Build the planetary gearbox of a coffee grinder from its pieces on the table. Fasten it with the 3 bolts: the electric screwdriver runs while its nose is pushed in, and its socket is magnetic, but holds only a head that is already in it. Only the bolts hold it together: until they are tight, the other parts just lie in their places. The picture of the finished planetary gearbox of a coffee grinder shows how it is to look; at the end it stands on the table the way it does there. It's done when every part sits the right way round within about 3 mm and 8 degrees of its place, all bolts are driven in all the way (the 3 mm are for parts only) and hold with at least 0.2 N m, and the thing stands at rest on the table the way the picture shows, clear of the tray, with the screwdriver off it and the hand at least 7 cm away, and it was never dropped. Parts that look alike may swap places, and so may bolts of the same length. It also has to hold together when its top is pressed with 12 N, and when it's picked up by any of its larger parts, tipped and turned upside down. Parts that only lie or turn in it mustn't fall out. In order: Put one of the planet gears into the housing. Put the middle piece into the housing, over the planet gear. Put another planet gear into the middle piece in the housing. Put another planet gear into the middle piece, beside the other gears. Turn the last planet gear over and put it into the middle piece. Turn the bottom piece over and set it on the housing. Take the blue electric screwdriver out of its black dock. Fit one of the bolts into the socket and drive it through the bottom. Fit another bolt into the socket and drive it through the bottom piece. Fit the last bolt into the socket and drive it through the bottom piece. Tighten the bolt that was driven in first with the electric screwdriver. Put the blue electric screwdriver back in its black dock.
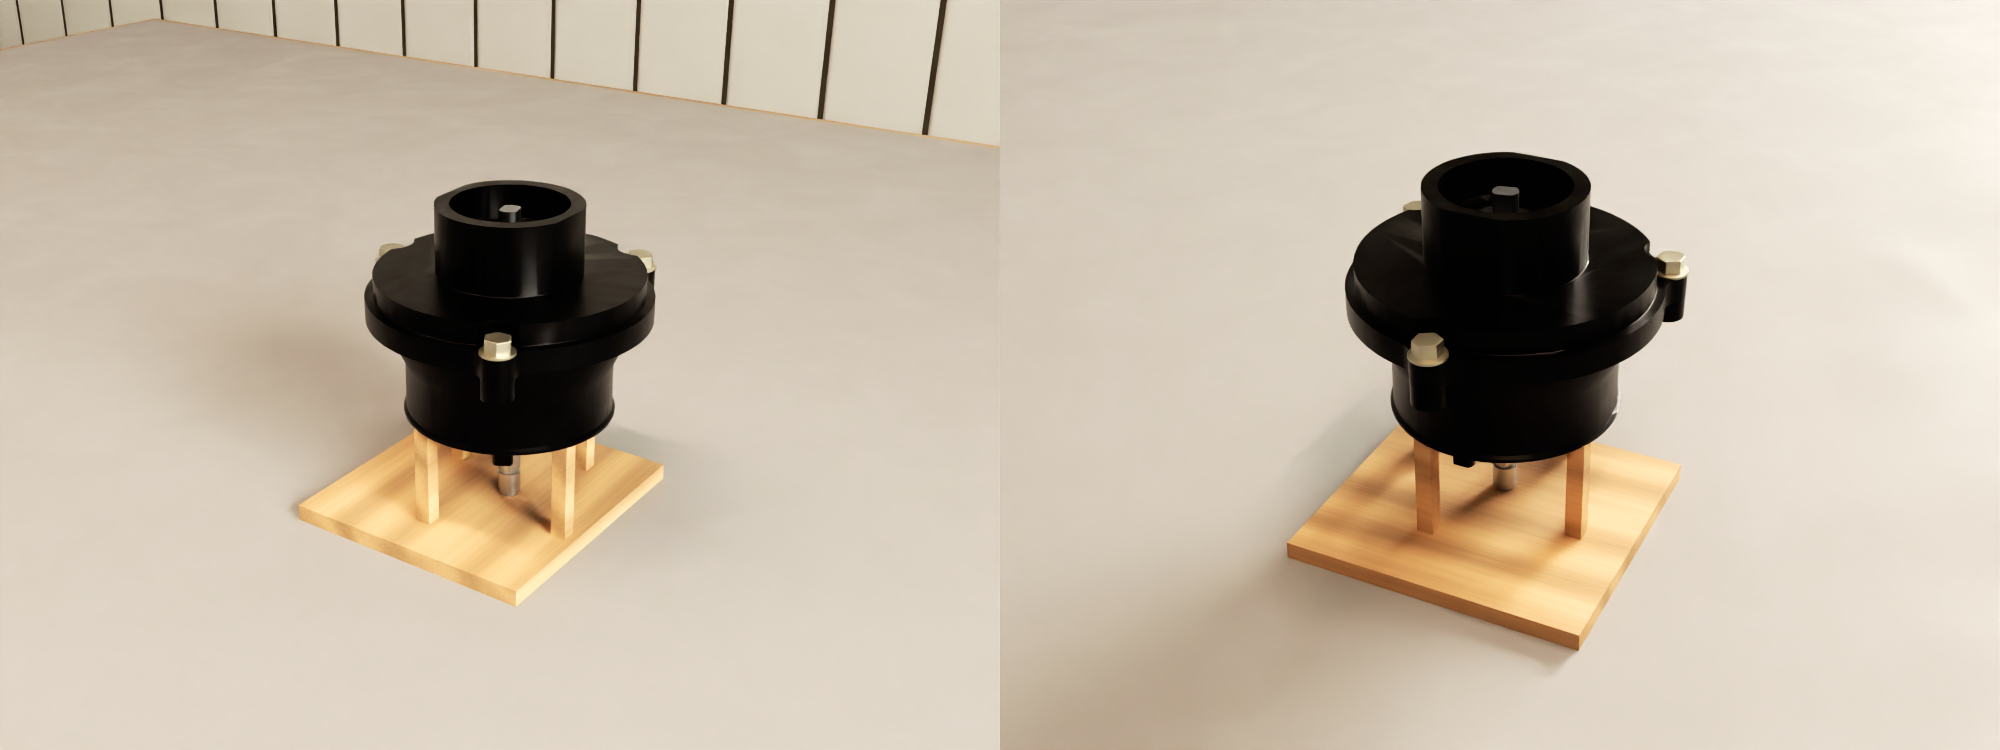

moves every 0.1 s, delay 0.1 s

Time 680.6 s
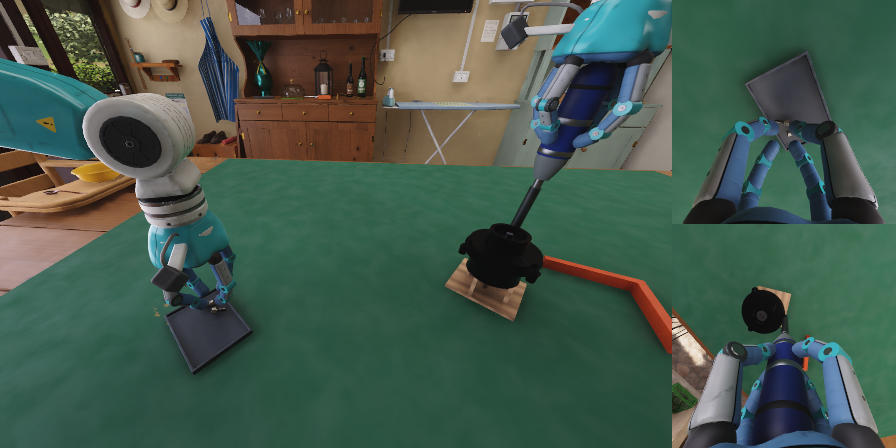C531 R573515331500600500597500526028t500480622i521500622m500521623r479500622e623473280 L457564311500600500458500409020t500517623i516500623m500483623r483500623e393487287 E500532

Ri459506467m502456461r540506466
R500499499i459506467m502456461r540506466
R501500499i459506467m502456461r540506466
R501501499i459506467m502456461r540506466
R501502499i459506468m502456461r540506466
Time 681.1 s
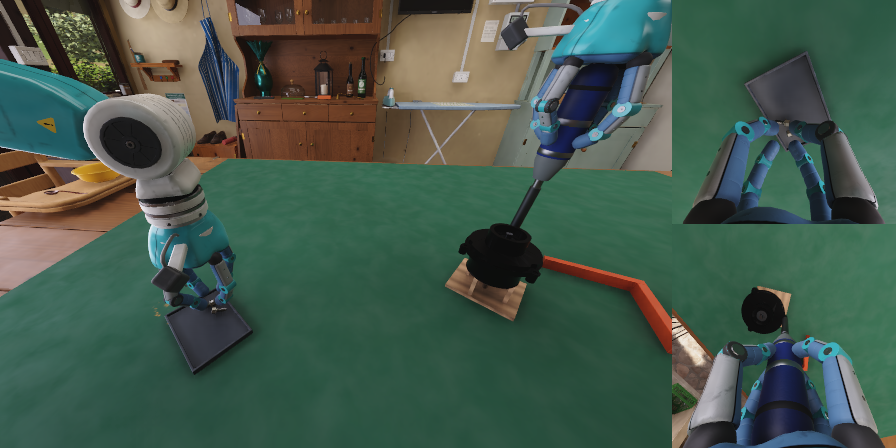C531 R573515331500600500597500526028t500480622i521500622m500521623r479500622e623473280 L457564311500600500458500409020t500517623i516500623m500483623r483500623e393487287 E500532

R500502498i459506467m502456460r540506466
Ri459506467m502456460r540506466
R500501498499500499500i459506468m502456461r540506466
Ri459506468m502457462r540506466
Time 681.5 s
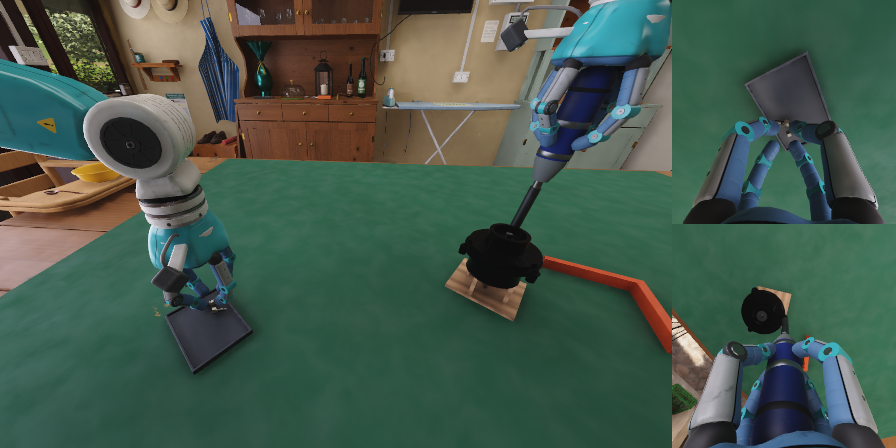C531 R573515331500600500597500526028t500480622i521500622m500521623r479500622e623473280 L457564311500600500458500409020t500517623i516500623m500483623r483500623e393487287 E500532

R501502499i460506468m502456461r540506466
Ri459506468m502456460r540506466
R501503498i459506467m502456460r540506466
R500503498i459506468m502456461r540506466
